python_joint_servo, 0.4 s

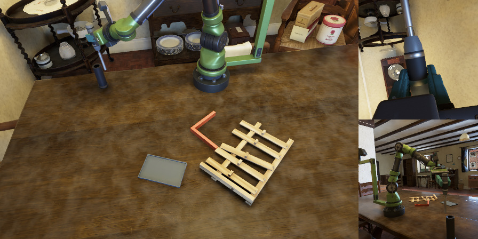R joints 43 12 -31 117 -99 59 -76, -32 -471 1029, -65 -66 -38, 71 -70 0, 29. Camera 884 -242 1508, -66 6 -74, 14 99 -4
arm.servo_j([0.756, 0.203, -0.542, 2.041, -1.720, 1.027, -1.322])
arm.gripper.move(0.029)

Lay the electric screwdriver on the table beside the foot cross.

arm.servo_j([0.605, 0.185, -0.443, 2.016, -1.439, 1.375, -1.475])
arm.gripper.move(0.000)
